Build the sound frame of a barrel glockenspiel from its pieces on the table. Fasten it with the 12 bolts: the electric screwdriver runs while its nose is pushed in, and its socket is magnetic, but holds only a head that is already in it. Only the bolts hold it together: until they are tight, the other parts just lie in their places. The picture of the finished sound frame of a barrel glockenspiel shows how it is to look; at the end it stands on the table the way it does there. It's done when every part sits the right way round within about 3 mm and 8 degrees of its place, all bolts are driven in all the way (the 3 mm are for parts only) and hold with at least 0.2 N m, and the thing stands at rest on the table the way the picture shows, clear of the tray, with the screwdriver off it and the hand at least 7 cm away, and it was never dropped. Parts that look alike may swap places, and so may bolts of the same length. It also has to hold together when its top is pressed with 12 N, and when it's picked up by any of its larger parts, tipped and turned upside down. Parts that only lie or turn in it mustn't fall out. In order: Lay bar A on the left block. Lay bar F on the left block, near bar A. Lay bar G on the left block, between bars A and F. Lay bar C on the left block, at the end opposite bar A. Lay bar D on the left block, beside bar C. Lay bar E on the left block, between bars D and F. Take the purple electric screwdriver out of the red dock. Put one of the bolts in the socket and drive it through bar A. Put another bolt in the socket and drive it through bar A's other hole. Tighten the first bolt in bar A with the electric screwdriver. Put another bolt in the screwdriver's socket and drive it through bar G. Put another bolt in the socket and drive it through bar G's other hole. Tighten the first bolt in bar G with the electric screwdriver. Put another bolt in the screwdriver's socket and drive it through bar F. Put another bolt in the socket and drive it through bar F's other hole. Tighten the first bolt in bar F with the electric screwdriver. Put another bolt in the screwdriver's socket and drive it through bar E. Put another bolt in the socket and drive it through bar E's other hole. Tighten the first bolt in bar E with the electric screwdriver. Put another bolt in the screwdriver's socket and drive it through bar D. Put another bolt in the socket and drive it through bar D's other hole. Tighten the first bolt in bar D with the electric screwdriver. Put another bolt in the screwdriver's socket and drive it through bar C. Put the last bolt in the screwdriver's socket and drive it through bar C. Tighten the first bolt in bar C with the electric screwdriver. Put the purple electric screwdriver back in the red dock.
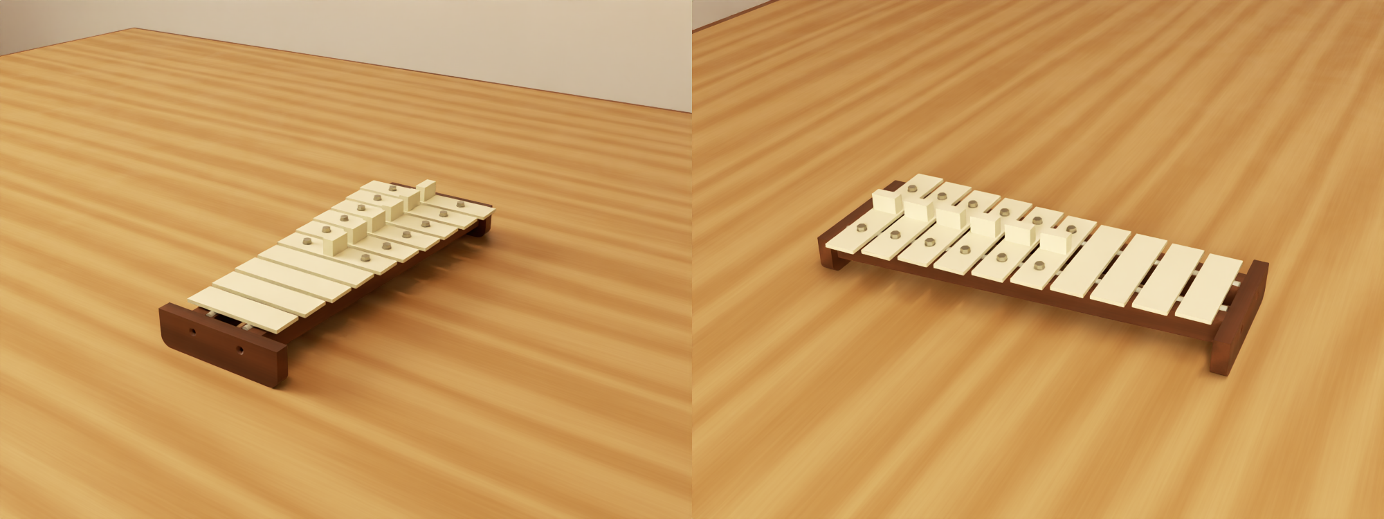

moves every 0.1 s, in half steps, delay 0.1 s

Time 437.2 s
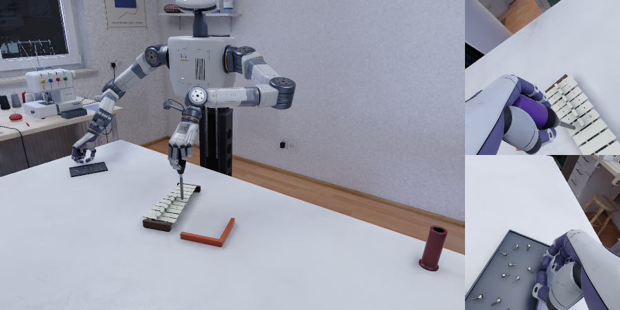C523 R339654595513595471409500459000t517536606i519558608m507544574r490540566l479539560e346594701 L457616509501600504537497593028t515477624i524435625m506435625r490457556l478458551e545566557

hold
L500500500
L501500503
hold
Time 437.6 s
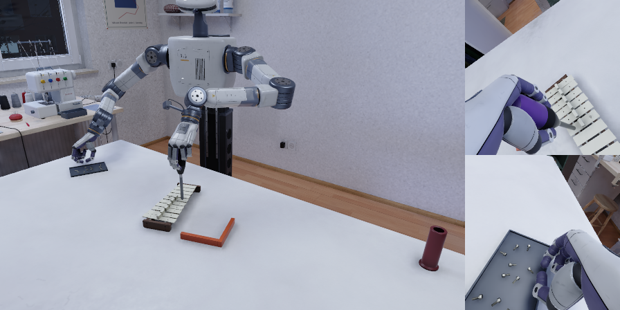C523 R339654595513595471409500459000t517536606i519558608m507544574r490540566l479539560e346594701 L457616509501600504537496593028t515477624i524435625m506435625r490457556l478458551e545566557

L499500502
hold
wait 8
L502500501
L503498503
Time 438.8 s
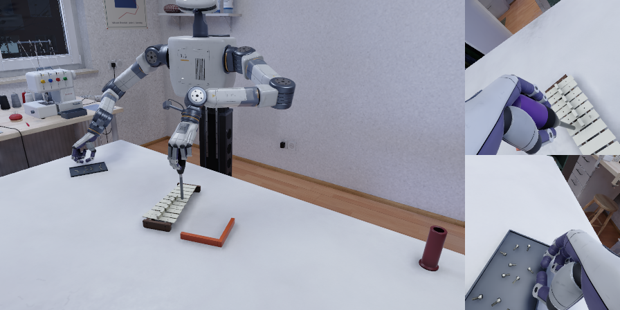C523 R339654595513595471409500459000t517536606i519558608m507544574r490540566l479539560e346594701 L457616509501600503537497593028t515477624i524435625m506435625r490457556l478458551e545567557

L502498505
L502500505
hold
hold
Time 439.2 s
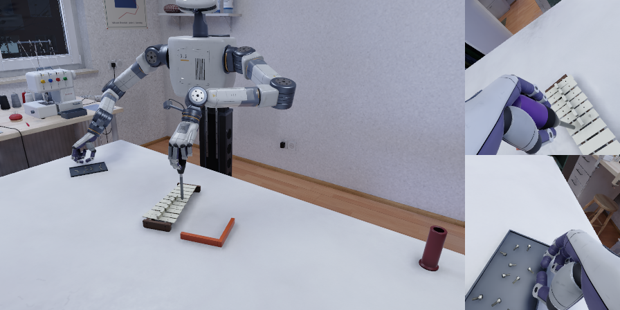C523 R339654594513595471409500459000t517536606i519558608m507544574r490540566l479539560e346594701 L457616509500600503537497593028t515477624i524435625m506434626r490457556l478458551e546567557

L500500500i497517494
L499500497
hold
hold
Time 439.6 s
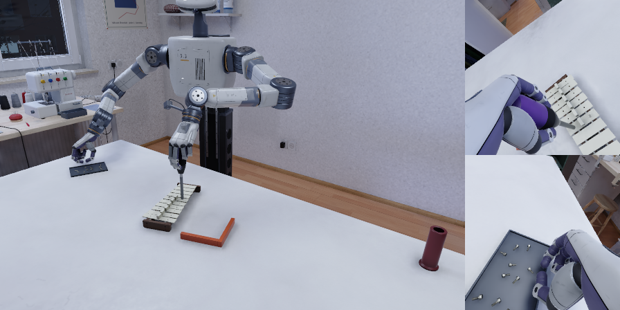C523 R339654595513595471409500459000t517536606i519558608m507544574r490540566l479539560e346594701 L457616509500600503538497593028t515477624i523435625m506434626r490457556l478458551e546567557

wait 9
L500500500
L501502498
L499504497
L499506497
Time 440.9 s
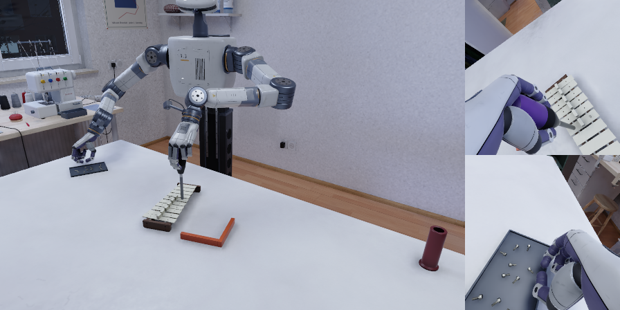C523 R339654595513595471409500459000t517536606i519558608m507544574r490540566l479539560e346594701 L457616509500600503537497593028t515477624i523435625m506435625r490457556l478458551e546567557

L501508498i498516495
L500510500
Lt502466487
L500508500
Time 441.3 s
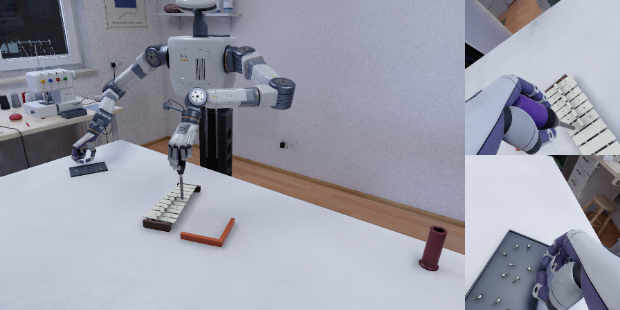C523 R339654595513595471409500459000t517536606i519558608m507544574r490540566l479539560e346594701 L457616509501600503537497593027t515477624i524435625m506435625r490457556l478458551e545567557

hold
hold
hold
hold
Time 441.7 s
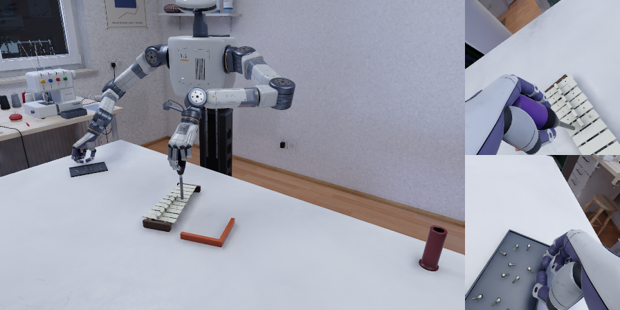C523 R339654595513595471409500459000t517536606i519558608m507544574r490540566l479539560e346594701 L457616509501600503537497593027t514477624i524435625m506435625r490457556l478458551e545567557

hold
hold
L500508500
hold
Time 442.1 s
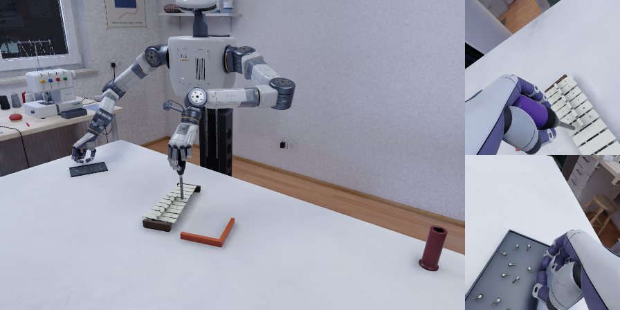C523 R339654595513595471409500459000t517536606i519558608m507544574r490540566l479539560e346594701 L457616509501600503537497593027t514477624i524435625m506435625r490457556l478458551e545567557

hold
hold
Lt503465487
hold
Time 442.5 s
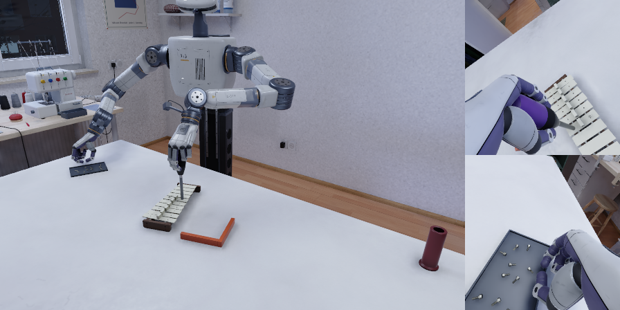C523 R339654595513595471409500459000t517536606i519558608m507544574r490540566l479539560e346594701 L457617509501600503537497593027t514477624i524435625m506435625r490457556l478458551e545567557

hold
hold
L500508500
hold
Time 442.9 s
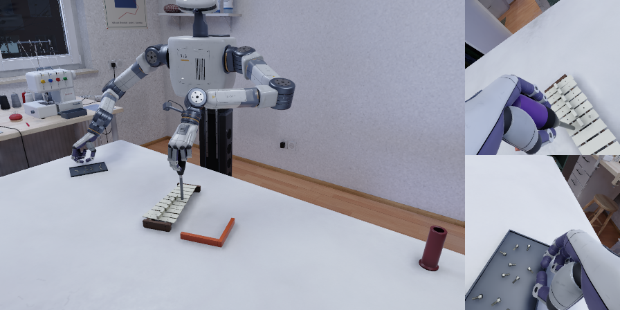C523 R339654595513595471409500459000t517536606i519558608m507544574r490540566l479539560e346594701 L457617509501600503537497593027t514477624i524435625m506435625r490457556l478458551e545567557

hold
hold
hold
hold
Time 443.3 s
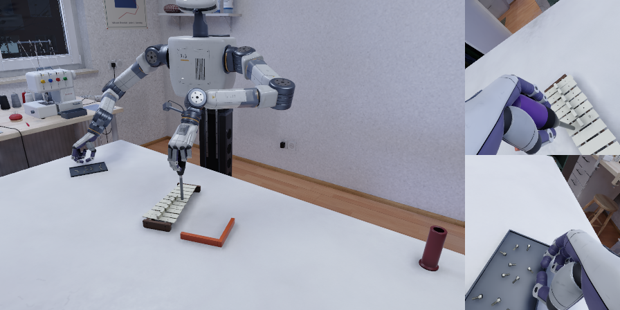C523 R339654595513595471409500459000t517536606i519558608m507544574r490540566l479539560e346594701 L457617509501600503537497593027t514477624i524435625m506435625r490457556l478458551e545567557

L500508500
hold
hold
hold
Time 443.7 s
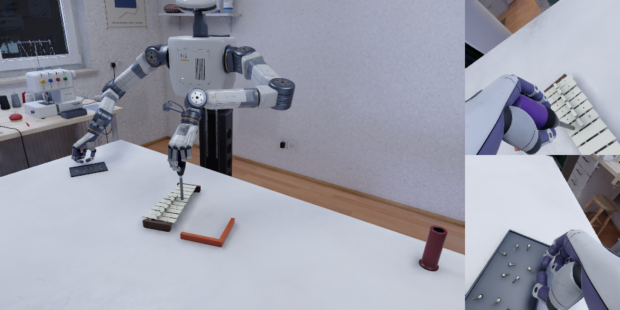C523 R339654595513595471409500459000t517536606i519558608m507544574r490540566l479539560e346594701 L457617509501600503537497593027t517477624i523435626m506436625r490457556l478458551e545567557

Li498516494m500514493
Lt496465487i498517494m500513494
hold
Li498516495
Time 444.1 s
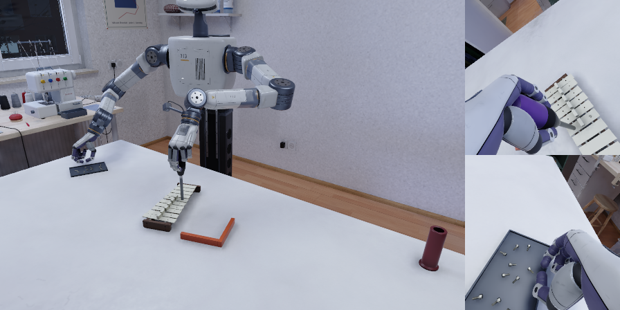C523 R339654595513595471409500459000t517536606i519558608m507544574r490540566l479539560e346594701 L457617509501600503537497593027t516477624i523435625m506435625r490457556l478458551e545567557

hold
L500508500
hold
hold
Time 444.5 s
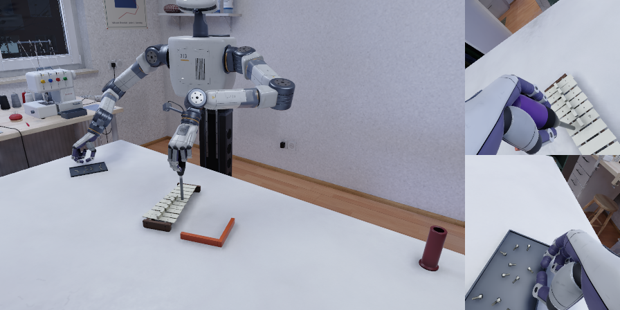C523 R339654595513595471409500459000t517536606i519558608m507544574r490540566l479539560e346594701 L457617509501600503537497593027t516477624i524435625m506435625r490457556l478458551e545567557

hold
hold
L500508500
hold
Lt500465487
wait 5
Lt500466487
hold
hold
hold
Lt500465487
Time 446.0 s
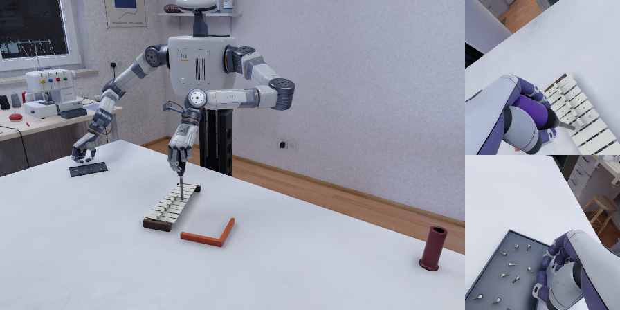C523 R339654595513595471409500459000t517536606i519558608m507544574r490540566l479539560e346594701 L457617509501600503537497593027t515478624i524435625m506435625r490456556l478458551e545567557

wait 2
L500506500
L500502500500496500500t500465487
L500498500500492500500
L500496500500490500500
L500496500500496500500
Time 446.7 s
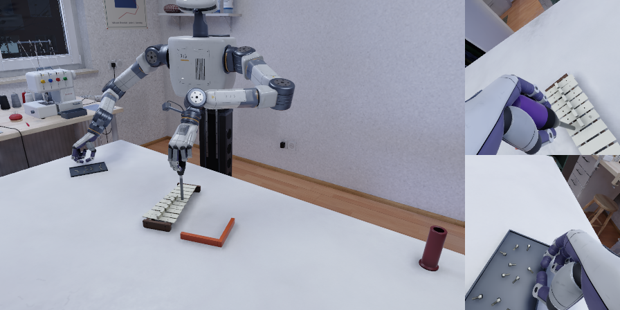C523 R339654595513595471409500459000t517536606i519558608m507544574r490540566l479539560e346594701 L457617509501600503534497594027t515478624i524435625m506435625r490456556l478458551e545567557

L498496499500508500500
L498496499500512500500
L500496500500498500500
L500494500499492502500
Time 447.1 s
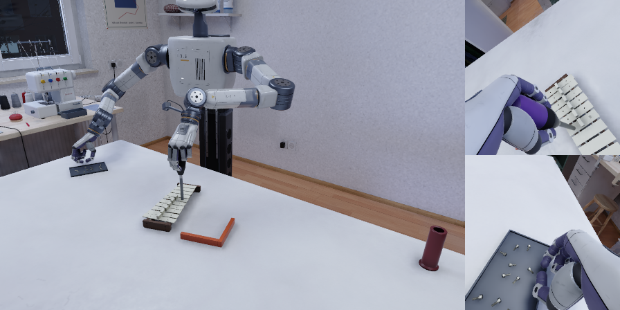C523 R339654594513595471409500459000t517536606i519558608m507544574r490540566l479539560e346594701 L457616509501600503537496593027t514478624i524435625m506435625r490456556l478458551e545567557

L498494499499504502500
L500494500500512500500
L500494500498498499500
L500492500498488499500
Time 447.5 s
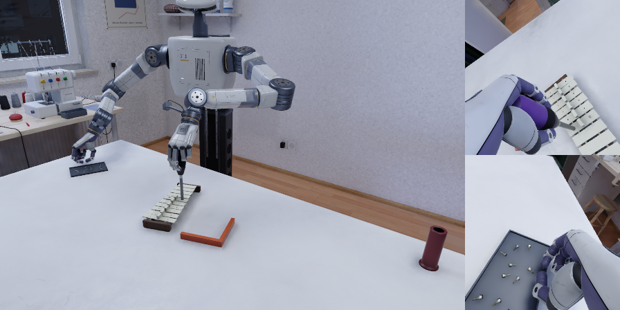C523 R339654594513595471409500459000t517536606i519558608m507544574r490540566l479539560e346594701 L457616509501600504538496593028t514478624i524435625m506435625r490456556l478458551e545567557

L499492502500502500500
L499492502500512500500e506490501
L502496501500500500500
L500498500500490500500
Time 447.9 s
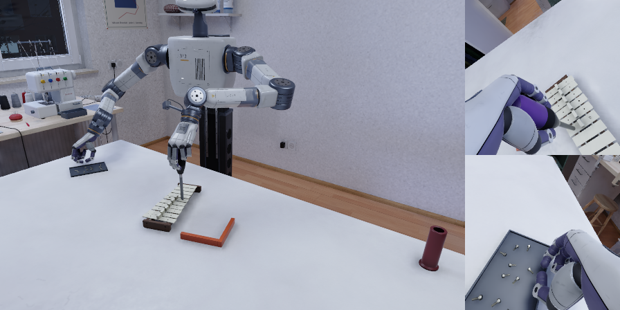C523 R339654594513595471409500459000t517536606i519558608m507544574r490540566l479539560e346593701 L457615509501600503538497592027t514478624i524435625m506435625r490456556l478458551e545566557

L499498502500498500500i497516494
L499496502500506500500
L501496503500506500500
Lt502465487
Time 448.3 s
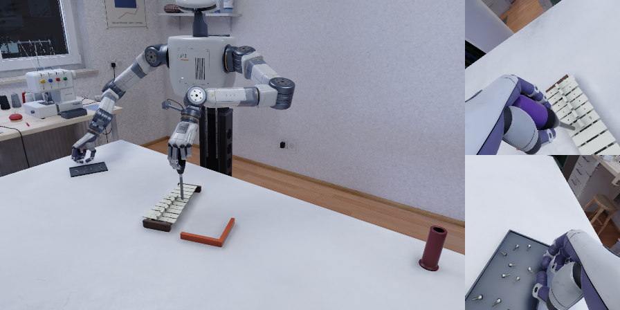C523 R339654594513595471409500459000t517536606i519558608m507544574r490540566l479539560e346594701 L457615509501600503537497593028t514478624i523435625m506435625r490456556l478458551e545566557

hold
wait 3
L500494500
L498490499
L493484501
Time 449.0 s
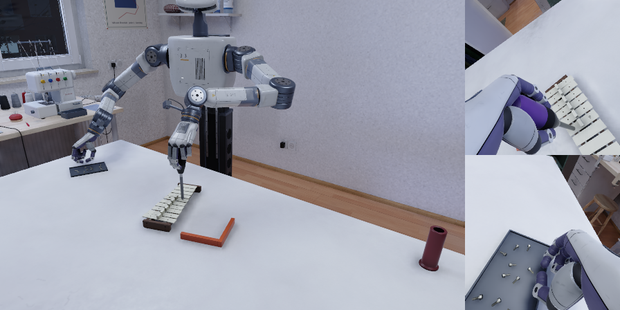C523 R339654594513595471409500459000t517536606i519558608m507544574r490540566l479539560e346594701 L457615509501600503537497593028t514478624i523435625m506435625r490456556l478458551e545566557

L487480505
L480478506
L472482509
L467488510
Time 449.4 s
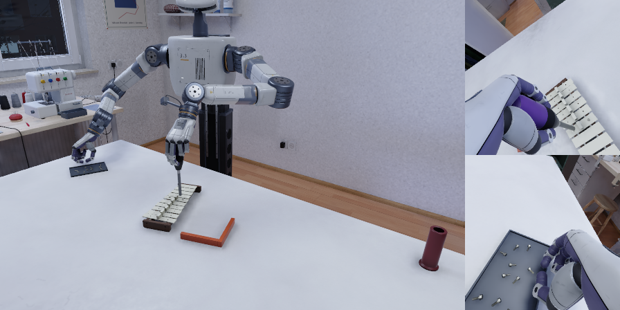C523 R339654594513595471409500459000t517536606i519558608m507544574r490540566l479539560e346594701 L454611510501600503538497593028t514478624i523435625m506435625r490456556l478458551e542565555

L469494511
L474498508
L480502506499500502500
L487504505
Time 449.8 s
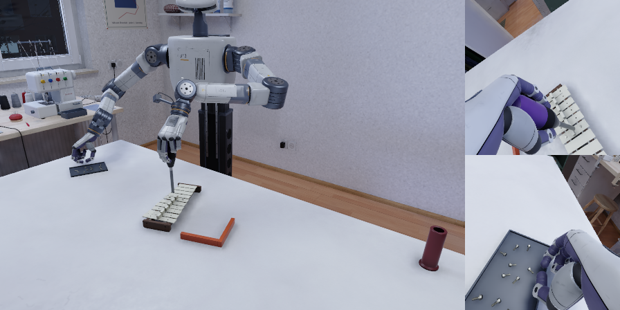C523 R339654594513595471409500459000t517536606i519558608m507544574r490540566l479539560e346594701 L447611511501600503538497593028t514478624i523435625m506435625r490456556l478458551e537566554

L492504503e493496497
L495502502
hold
Lt503465487
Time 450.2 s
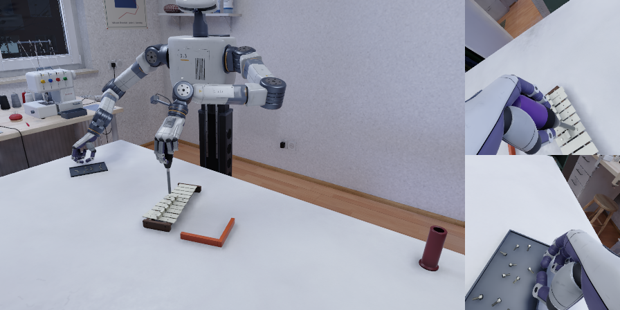C523 R339654594513595471409500459000t517536606i519558608m507544574r490540566l479539560e346594701 L446612512500600503537497593028t514478624i523435625m506435625r490456556l478458551e536566554

hold
hold
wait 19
L499500502
L499502502
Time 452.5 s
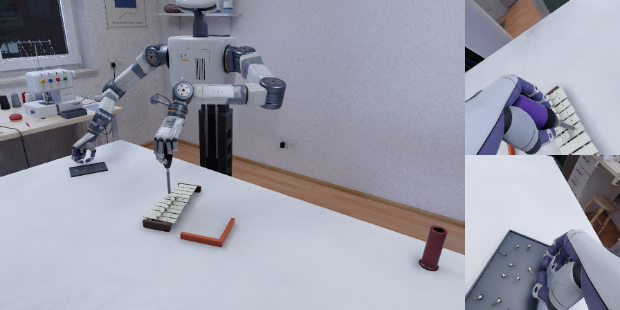C523 R339654594513595471409500459000t517536606i519558608m507544574r490540566l479539560e346594701 L446612512500600503537497593028t514478624i523435625m506435625r490456556l478458551e536566554

L501506503
L501508503
L499510502
L499508502
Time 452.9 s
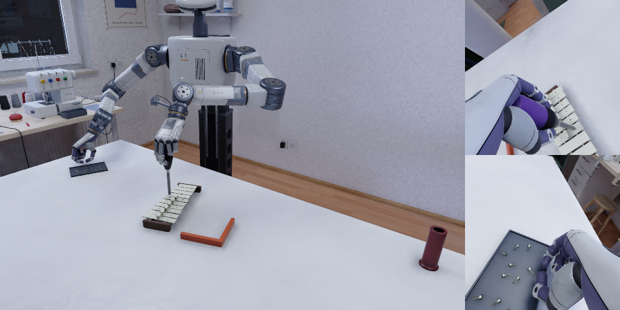C523 R339654594513595471409500459000t517536606i519558608m507544574r490540566l479539560e346594701 L446614512500600503538497593028t514478624i523435625m506435625r490456556l478458551e536567554

L500506500
L500504500
hold
hold
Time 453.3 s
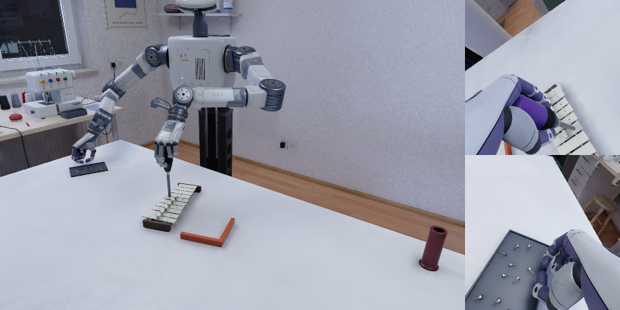C523 R339654594513595471409500459000t517536606i519558608m507544574r490540566l479539560e346594701 L445616512500600503538497593028t514478624i523435625m506435625r490456556l478458551e536568554

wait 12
L499500502
hold
hold
hold
L502498501
hold
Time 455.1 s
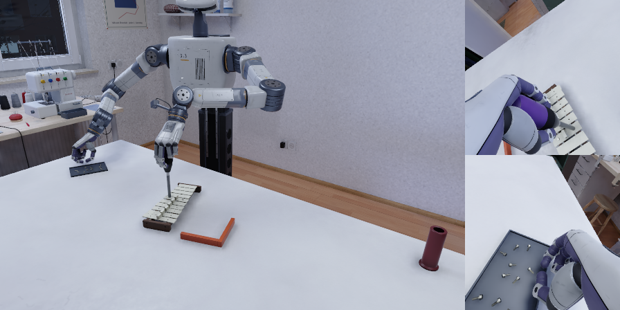C523 R339654594513595471409500459000t517536606i519558608m507544574r490540566l479539560e346594701 L446616512500600503538498593028t514477624i523435625m506435625r490456556l478458551e536568554

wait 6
L500500500
Lt503465487
hold
hold
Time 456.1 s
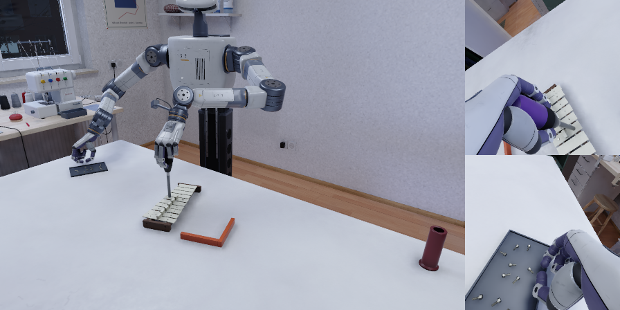C523 R339654595513595471409500459000t517536606i519558608m507544574r490540566l479539560e346594701 L446616512500600503538498593028t514477624i523435625m506435625r490456556l478458551e536568554

hold
hold
hold
hold
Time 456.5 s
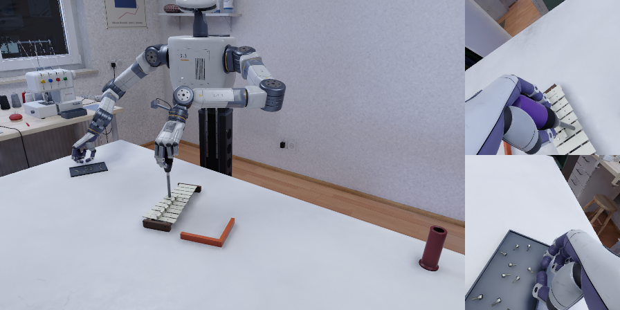C523 R339654595513595471409500459000t517536606i519558608m507544574r490540566l479539560e346594701 L446616512500600503538498593028t514477624i523435625m506435625r490456556l478458551e536568554

hold
hold
L500500500500508500500
L500500500500516500500
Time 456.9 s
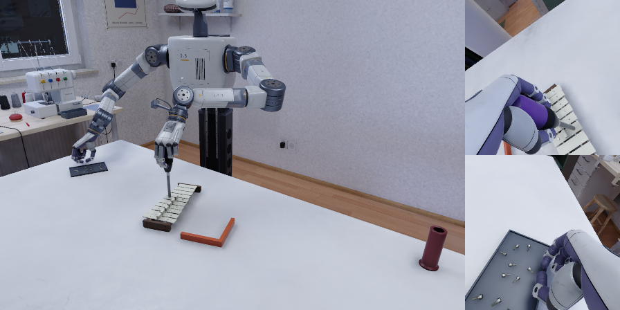C523 R339654595513595471409500459000t517536606i519558608m507544574r490540566l479539560e346594701 L445616512500600503538498592028t514477624i523435625m506435625r490456556l478458551e537568554

L500500500500524500500
L498498499500530500500
L499496502500534500500
L499496502500536500500
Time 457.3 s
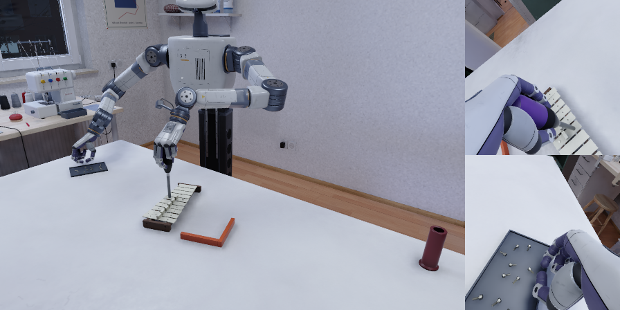C523 R339654594513595471409500459000t517536606i519558608m507544574r490540566l479539560e346594701 L445616512501600503555497583028t515477624i523435625m506435625r490456556l478458551e539567555

L500498500502538501500
L500498500502538501500
L501498503500536500500e509490500
L499498502500536500500
